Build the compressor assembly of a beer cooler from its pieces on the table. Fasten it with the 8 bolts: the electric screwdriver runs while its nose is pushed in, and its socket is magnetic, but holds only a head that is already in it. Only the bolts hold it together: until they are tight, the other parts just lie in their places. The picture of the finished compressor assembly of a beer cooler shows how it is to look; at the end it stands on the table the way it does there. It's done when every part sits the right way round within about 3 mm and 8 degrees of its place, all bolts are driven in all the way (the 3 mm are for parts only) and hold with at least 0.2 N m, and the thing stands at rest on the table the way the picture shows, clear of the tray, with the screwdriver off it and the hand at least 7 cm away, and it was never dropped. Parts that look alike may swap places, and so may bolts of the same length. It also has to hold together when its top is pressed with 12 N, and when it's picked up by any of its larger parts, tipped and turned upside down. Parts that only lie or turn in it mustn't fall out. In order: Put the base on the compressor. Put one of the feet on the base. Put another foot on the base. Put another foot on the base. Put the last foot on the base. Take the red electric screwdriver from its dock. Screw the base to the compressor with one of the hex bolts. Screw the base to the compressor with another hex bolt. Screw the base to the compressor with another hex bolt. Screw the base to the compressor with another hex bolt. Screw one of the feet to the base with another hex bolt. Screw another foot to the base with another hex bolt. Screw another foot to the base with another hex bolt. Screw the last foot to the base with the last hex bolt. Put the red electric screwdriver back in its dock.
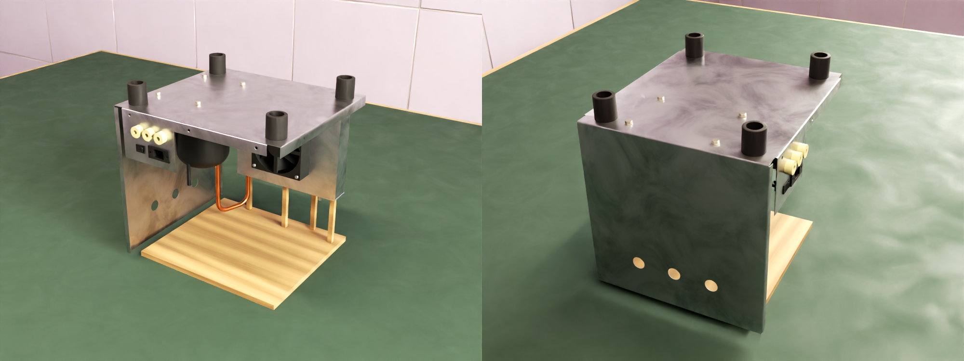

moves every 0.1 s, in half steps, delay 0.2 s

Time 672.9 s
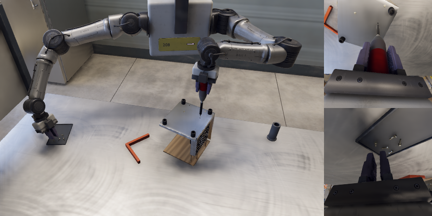C540 R367732471528594483549501587011e373640540 L544658464500600500594500465034e623623481

hold
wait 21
R500502500 L500500500
R500508500 L500504500
R500516500501502499500 L500510500
R501520499 L500510500
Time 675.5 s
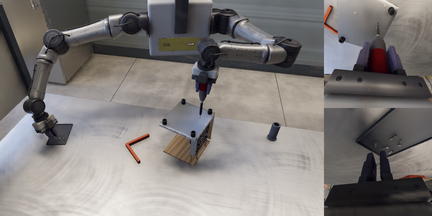C540 R367733471528594483549501587011e373640540 L544658464500600500594500465034e623623481

R500518497500502500500 L500508500
R499516499 L500506500
R500514500 L500504500
R500510500 L500502500
R500508500 L500502500
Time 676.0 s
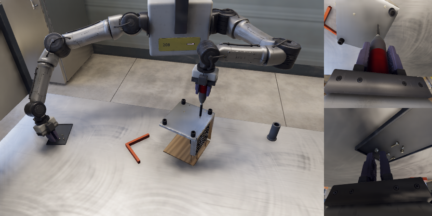C540 R367737471529594483550500587011e374643539 L544661464500600500594500465034e623625481

R500506500 L500502500
R500506500 L500502500
hold
hold
hold
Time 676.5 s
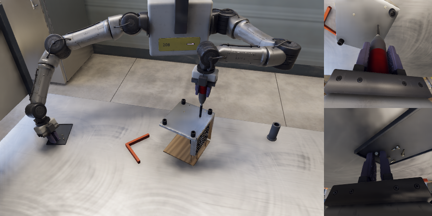C540 R367739471529594483550500587012e374645538 L544662465500600500594500465034e623626481

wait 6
L500500500
L501502501
L501504501
L501504499
L501504499
L503504503
L500504503
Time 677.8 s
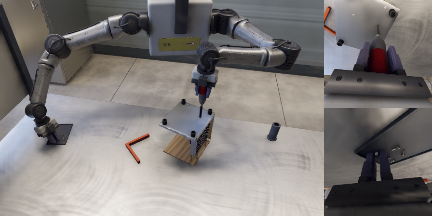C540 R367739471529594483550500587012e374645538 L544663465500600500594500465034e623626481

L497504503
L496504499
L497504497
L498504496
L501504496
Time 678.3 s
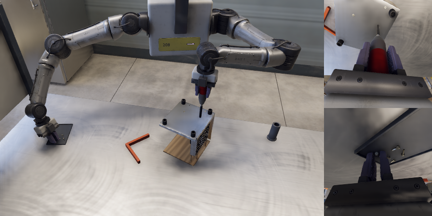C540 R367739471529594483550500587012e374645538 L544663465500600500594500465034e623626481

L503504497
L506504500
L506504503
L503504506
L497504506
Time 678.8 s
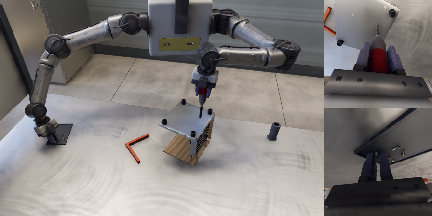C540 R367739471529594483550500587012e374645538 L544663464499600501594501465034e623627481

L493504505
L493504502
L496504496
L498504493
L503504494
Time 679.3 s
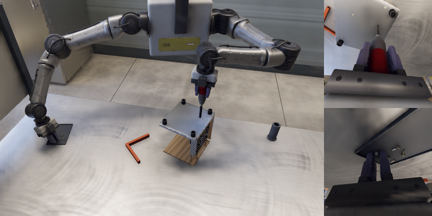C540 R367739471529594483550500587012e374645538 L544663465500600499594499466034e622626481

L506506497
L506506500
L503504503
L500504503
hold
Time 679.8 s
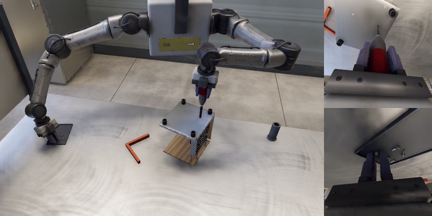C540 R367739471529594483550500587012e374645538 L544663464499600501594501465034e623627481

hold
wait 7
L500508500
hold
L501508499
L501508499
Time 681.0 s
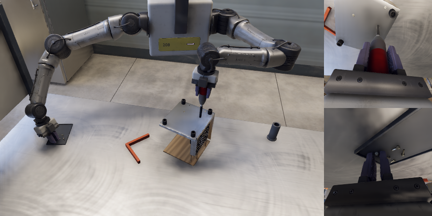C540 R367739471529594483550500587012e374645538 L544663464499600501594501465034e623627481

hold
hold
hold
hold
Le499522501
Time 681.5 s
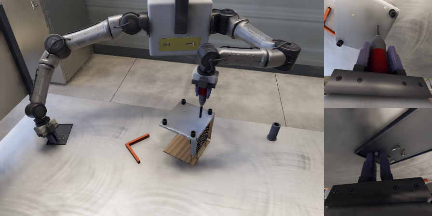C540 R367739471529594483550500587012e374645538 L544664464499600501594501465034e623627481

L500510500
hold
R500502500500500500489
hold
L501508499
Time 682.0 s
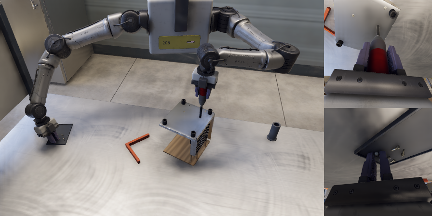C540 R367739471529594483550500587011e375644538 L544664464500600501594501465034e623630481

hold
L500510500
hold
hold
hold
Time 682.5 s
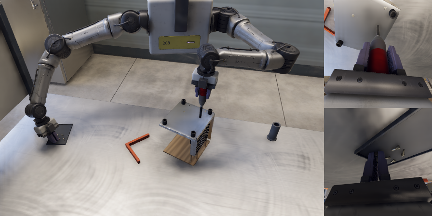C540 R367739471529594484550500587006e375644538 L544664464500600501594501465034e623630481

hold
hold
L501510499
hold
hold
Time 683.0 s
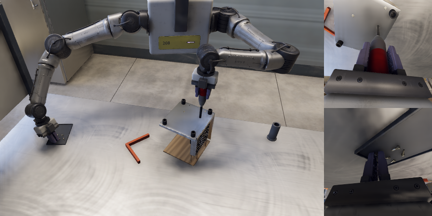C540 R367739471529594484550500587006e375644538 L544665464500600501594501465034e623630481

hold
hold
R501502501
R502494507
R501486517
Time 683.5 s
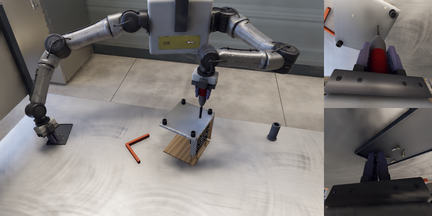C540 R367739471529594484550500587006e375644538 L544665464500600501594501465034e623630481

R497484530
R493492543 L500508500
R492498550
R494500551
R494500551 L500510500
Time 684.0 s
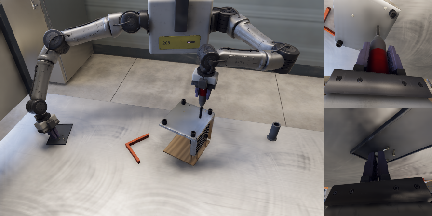C540 R366737475528594483550500587006e373639541 L544665464500600501594501465034e623630481

R495502550
R497508533
R499514516500500500514
R500510503500500500506 L501508499
hold
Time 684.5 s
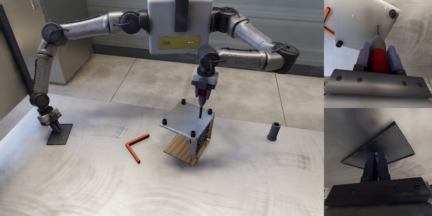C540 R365737489529594483550500587006e371633546 L544665464500600501594501466034e623630481

hold
R500500500501500501500
R501502501503500506500 L500510500
R503502500506500511500
R506502497509500517500
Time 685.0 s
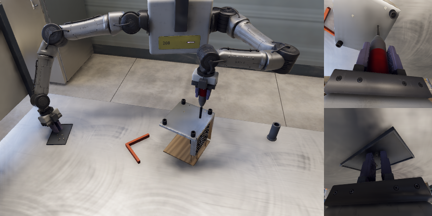C540 R365738489528594483550500587014e371634546 L544665464500600501594501465034e623630481

R507502495512500519500
R506504497511500521500
R506504497509500519500
R504504498508500512500
R501506499505500507500
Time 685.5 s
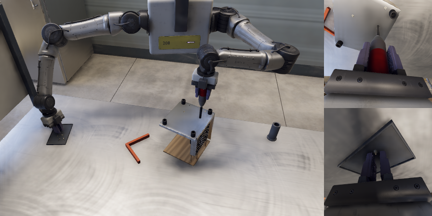C540 R366739489514599492550500587012e371633545 L544665464500600501594501465034e623630481

hold
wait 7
R500502500500500500488
hold
hold
hold
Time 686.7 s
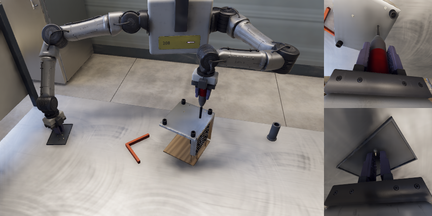C540 R367740488508600496550500587012e371634545 L544665464500600501594501465034e623630481

hold
hold
hold
hold
hold
hold
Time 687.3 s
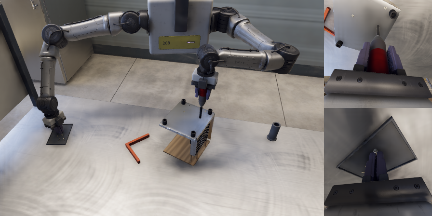C540 R367740488508600496550500587002e371634545 L544665464500600501594501465034e623630481

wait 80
R501500501
R504484498501502499500 L500500500
R510464495504506498500 L501490501
R528460485511514500500 L500472500
R549472480520520499500 L497454497
R563482473524524498500 L478448482
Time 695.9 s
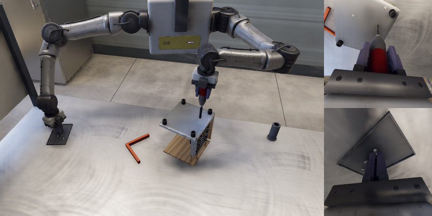C540 R368736488508600497552499586002e371632545 L544664465500600500594501465034e623630481

R563484473524526498500 L455460466e452460478
R558482475524528498500 L430476455e434452471
R557480474524528498500e512532470 L420488445
R561486472527526498500 L417496445e414484472
R564484475527526498500e511542467 L416492450
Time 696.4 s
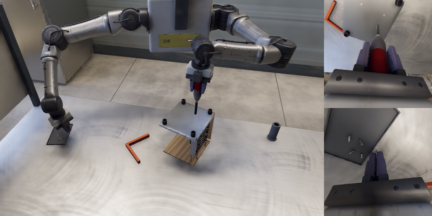C540 R382730481511598514569482570002e373635540 L536654459500600501594500465034e613620477

R565476471524526498500 L414484445e407480482
R564480472524526498500 L414492442
R561478475524526498500 L414488442
R560482476524526498500e522522458 L416492444
R561484475527526498500 L424494446
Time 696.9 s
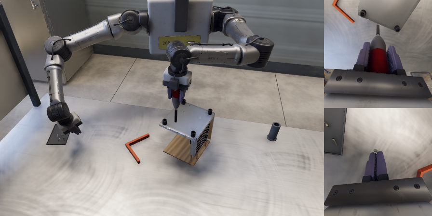C540 R399725474519593533583467546002e377646531 L513652445500600501594500465034e589617472

R563480473527528498500 L434494453
R567480472524528498500 L453498468
R568478470524526498500 L472498483
R570478472524526498500 L488500492
R567478472524526498500
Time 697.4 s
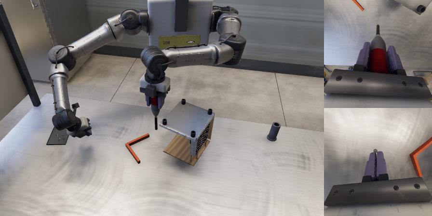C540 R415720467531583547589458515002e383652520 L495651433500600501594500465034e564615473

R563478473524528498500
R563480473524528498500
R564482472524526498500e530512465 L500498500
R567480472524526498500
R565478471525528499500
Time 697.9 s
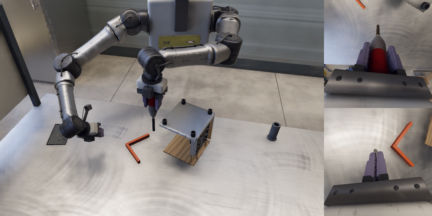C540 R432714459546570554588456483002e391658511 L493651432500600500594500465034e562615473

R567476472525528499500
R564478472524526498500
R563478471522526496500
R564480469525528496500
R565480471524528498500
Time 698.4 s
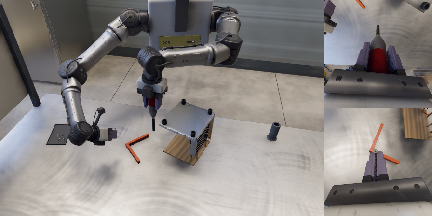C540 R450709451561557556579462453002e399661502 L493651432500600500594500465034e562615473

R567478469524526498500
R565476468524526498500
R564478466524528498500
R562480468524528498500e525504482
R560482468524528498500
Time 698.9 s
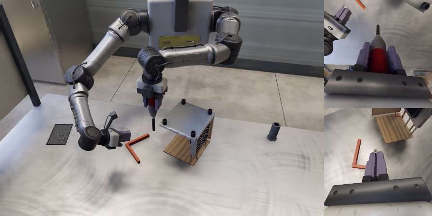C540 R467703443575543550563474427002e407665496 L493651432500600500594500465034e562615473

R558482467524526498500
R560478468524526498500
R560476468524526498500
R549482474518522498500
R533490482513514498500
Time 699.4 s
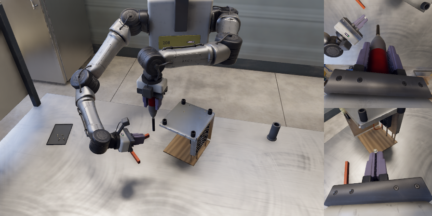C540 R482698434587530538543491410002e414667492 L493651432500600500594500465034e562615473

R518496492507508501500
R506498497
hold
hold
hold
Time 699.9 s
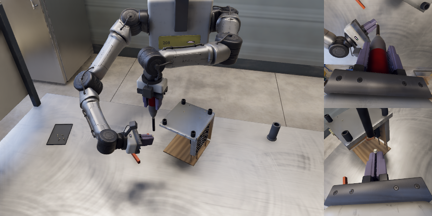C540 R490695430591526531532501405002e417668490 L493651432500600500594500465034e562615473

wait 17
L500498500500498500500
L500498500500490500500
L500498500500482500500
L500498500500472500500
L500496500500466500500
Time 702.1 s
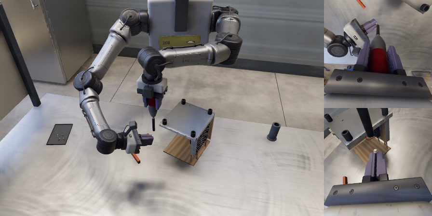C540 R490695430591526531532501405002e417668490 L493651432500600500595500470034e562615473

L501496501499464501500
L501496501499464501500e506494500
L501496501500466500500
R501496501 L500496500500468500500
R506488503e496490499 L500496500500474500500
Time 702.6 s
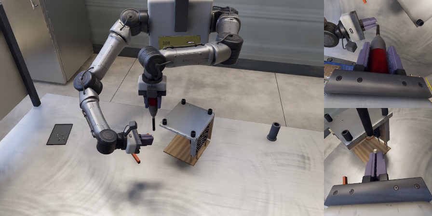C540 R490695430591526531532501405002e417668490 L493651432499600499600501500034e563615473

R510484504 L500498500500484500500
R507488504 L501498499500492500500
hold
R500500500499500499500
hold
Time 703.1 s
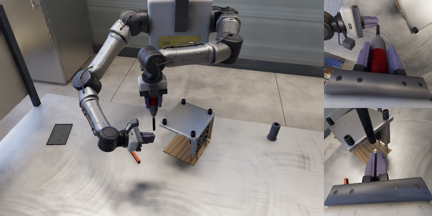C540 R492693431591527531532501405002e416667490 L493650432500600500599500517034e563614473

hold
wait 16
R500498500
R501490499
R503482497
R503480497
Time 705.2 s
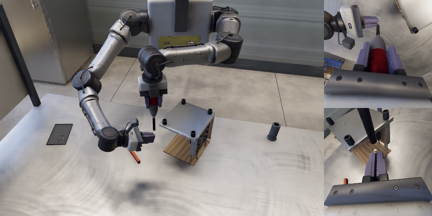C540 R492693431591526531532500405002e416667490 L493650432500600500599500517034e563614473

R501482499
R500486500
R497492500
R499496501
R500498503
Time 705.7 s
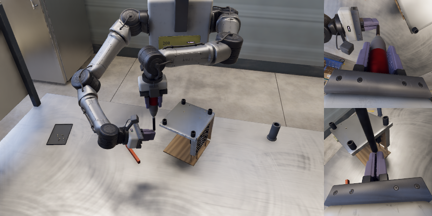C540 R492688431591526531532500405002e415665490 L493650432500600500599500517034e563614473

R499498501
hold
R498500496
R500500494
R504498496
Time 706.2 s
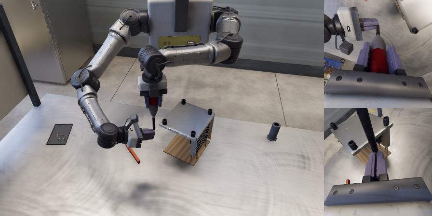C540 R492688431591526531532500405002e415665490 L493650432499600500599501517034e563614473

R504498498
R501498501
R499500504
R497500503
R496498502
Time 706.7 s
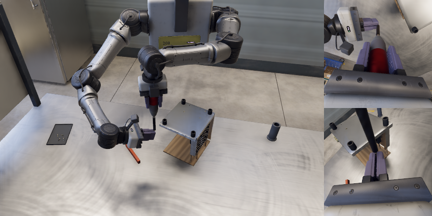C540 R492688431591526531532500405002e415665490 L494650432500600499599500517034e563614473

R499498499
R501498496
hold
hold
hold
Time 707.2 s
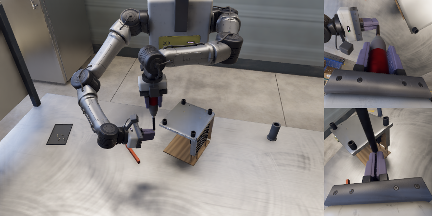C540 R492688431591526531532500405002e415665490 L493650432499600500599501517034e563614473

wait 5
L500500500501502501500
L500500500501512501500
L499500501501520499500
L499500501501516499500
hold
hold
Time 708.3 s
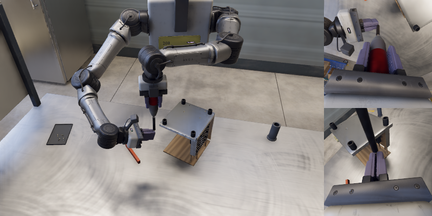C540 R492688431591526531532500405002e415665490 L494650432499600499599501511034e563614473

hold
hold
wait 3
L500500500501504501500
L500500500501516501500
L500500500501520499500
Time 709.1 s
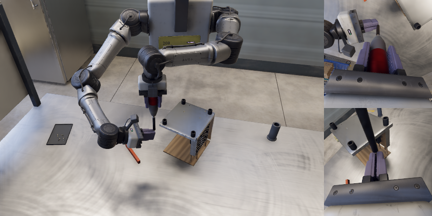C540 R492688431591526531532500405002e415665490 L493650432500600499600500506034e563614473

L499500501501512499500
hold
hold
L500498500501500501500
hold
hold
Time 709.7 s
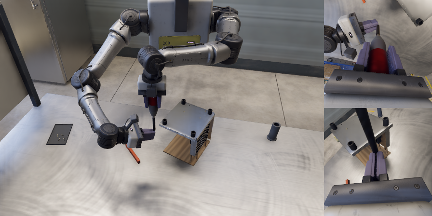C540 R492688431591526531532500405002e415665490 L493650432500600499600500496034e563615473

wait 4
R501502499
R501502496
hold
R501500496
hold
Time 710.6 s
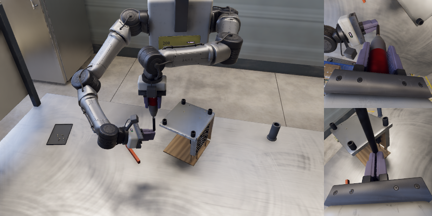C540 R492688430591526531532500405002e416665490 L493651432500600499600500496034e563615473

L500496503
hold
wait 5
R499500501
R499498504
hold
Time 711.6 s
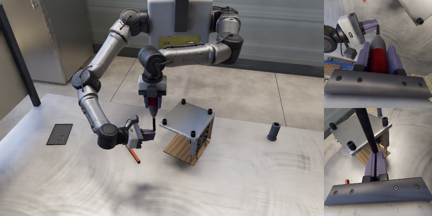C540 R492688430591526531532500405002e416665489 L494651432500600498600500496034e563615473

R500498500500500500514
R501498499500500500508
hold
hold
hold
hold
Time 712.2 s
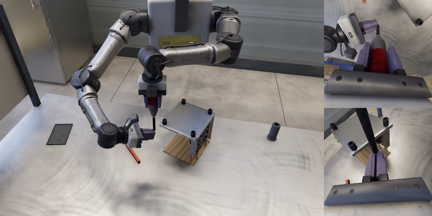C540 R492687431591526531532500405002e415665490 L494650432500600499600500496034e563615473

R499502499
R493508496
R488514495
R490510496
hold
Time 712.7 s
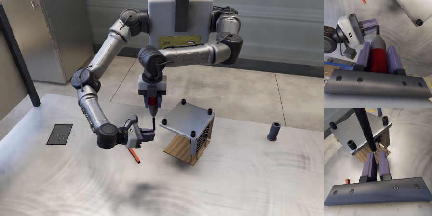C540 R491688430591526531532500405010e415665490 L494650432500600500600500496034e563615473

hold
R500500500
hold
hold
hold
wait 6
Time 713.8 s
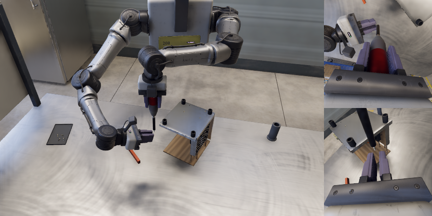C540 R490689430591526531532500405010e416666490 L494650432500600500600500496034e563615473

hold
hold
hold
hold
hold
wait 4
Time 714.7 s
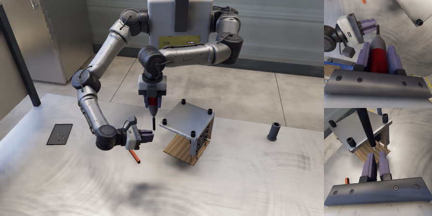C540 R490689430591526531532500405010e416666490 L494650432500600500600500496034e563615473

hold
hold
hold
hold
hold
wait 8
